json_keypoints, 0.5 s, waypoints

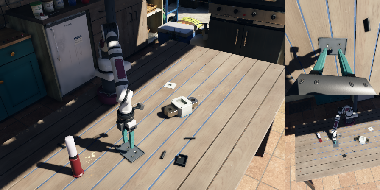R 360 -284 51, 0 0 -100, 97 -24 0, 36. Camera 943 -900 860, -52 65 -56, 80 60 -4
{"arm": {"points": [360.3, -283.4, 170.8, 333.0, -276.8, 50.9, 387.1, -290.4, 50.8]}}

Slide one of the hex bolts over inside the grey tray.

{"arm": {"points": [387.4, -276.9, 143.7, 368.7, -282.1, 23.6, 406.4, -271.2, 23.7]}}
